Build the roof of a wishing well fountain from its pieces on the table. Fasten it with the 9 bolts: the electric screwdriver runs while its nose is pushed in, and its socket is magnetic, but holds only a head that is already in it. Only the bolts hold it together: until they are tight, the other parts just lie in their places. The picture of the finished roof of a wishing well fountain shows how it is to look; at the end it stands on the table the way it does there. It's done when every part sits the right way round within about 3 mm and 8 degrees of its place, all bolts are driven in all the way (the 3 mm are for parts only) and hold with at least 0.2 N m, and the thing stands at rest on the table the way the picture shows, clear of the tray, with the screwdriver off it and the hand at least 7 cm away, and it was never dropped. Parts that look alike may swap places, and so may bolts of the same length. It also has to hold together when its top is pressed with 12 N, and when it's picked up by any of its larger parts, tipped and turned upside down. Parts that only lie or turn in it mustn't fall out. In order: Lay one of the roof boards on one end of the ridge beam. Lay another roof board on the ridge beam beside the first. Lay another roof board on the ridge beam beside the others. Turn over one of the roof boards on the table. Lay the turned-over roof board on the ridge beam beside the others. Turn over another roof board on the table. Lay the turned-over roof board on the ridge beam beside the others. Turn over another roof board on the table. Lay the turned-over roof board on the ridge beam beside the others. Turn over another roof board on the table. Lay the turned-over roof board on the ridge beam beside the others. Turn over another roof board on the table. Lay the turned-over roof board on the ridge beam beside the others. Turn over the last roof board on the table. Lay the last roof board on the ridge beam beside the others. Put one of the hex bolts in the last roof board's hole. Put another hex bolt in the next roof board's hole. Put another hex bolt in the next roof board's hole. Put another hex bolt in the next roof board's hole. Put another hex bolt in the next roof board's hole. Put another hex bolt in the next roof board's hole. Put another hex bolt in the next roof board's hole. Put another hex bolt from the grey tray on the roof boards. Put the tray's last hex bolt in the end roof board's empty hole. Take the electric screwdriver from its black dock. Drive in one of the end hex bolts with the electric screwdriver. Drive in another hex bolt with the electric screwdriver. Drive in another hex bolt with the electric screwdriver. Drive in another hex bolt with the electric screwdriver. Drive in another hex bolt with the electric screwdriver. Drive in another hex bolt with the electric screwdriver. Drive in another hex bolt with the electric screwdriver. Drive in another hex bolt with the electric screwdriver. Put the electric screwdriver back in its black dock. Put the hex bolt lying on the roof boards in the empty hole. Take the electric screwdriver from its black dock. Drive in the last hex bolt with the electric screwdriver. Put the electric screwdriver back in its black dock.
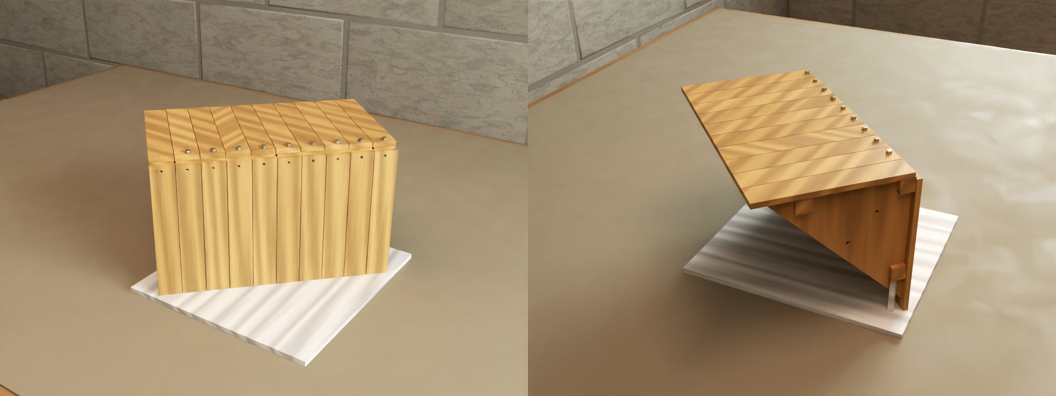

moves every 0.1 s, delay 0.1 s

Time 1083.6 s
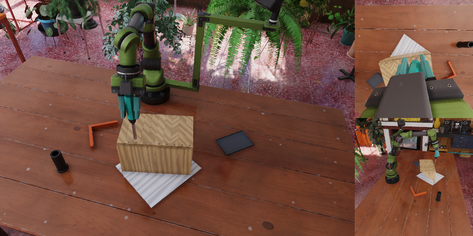C544 R468638394499594465400501505032e474595490

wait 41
R497498501500501500500
R486494501500503500500
R473491502501506500500
R460494504501510499500
R451498505501512499500
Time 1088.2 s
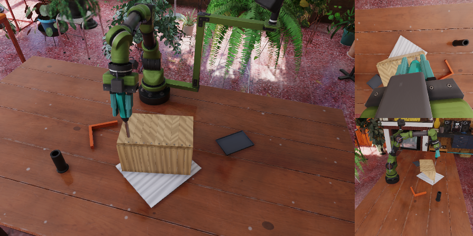C544 R458636394497594467401501514032e472596489

R447501505501513500500
R447503505501513500500
R447506505501513500500
R447509505500514501500
R448513505500514501500
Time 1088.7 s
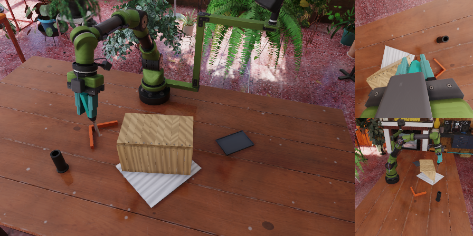C544 R429639395489595470407501538032e464600483

R449517505500514501500
R450521504500513501500
R452523504500513501500
R454524505499513501500
R456524506499513501500
